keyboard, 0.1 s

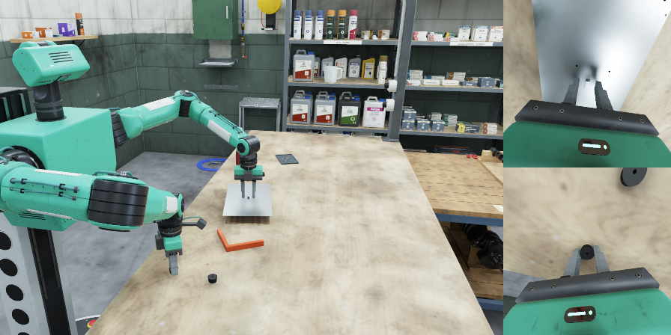R -234 701 1023, 0 100 0, 31 0 -95, 27. L -12 664 1478, 0 100 0, 100 0 -2, 30. Base. Camera 720, 0 35 94, 100 0 0

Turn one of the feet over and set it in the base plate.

R> r3 x27 L> r4 w1
